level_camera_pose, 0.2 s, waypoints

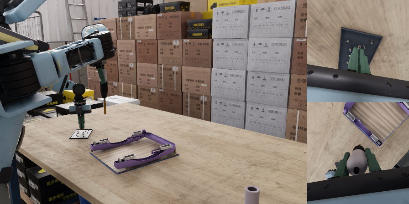R -236 195 1374, 21 98 0, -2 0 -100, 35. L -406 479 1563, 4 99 -13, 100 -4 1, 2. Base. Camera 514, 0 22 98, 100 2 0
R441549594521598500498500400035 L398620641504599487600496501002 B500500500

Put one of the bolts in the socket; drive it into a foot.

R441549593521598500499500400000 L408615631532595500591469471000
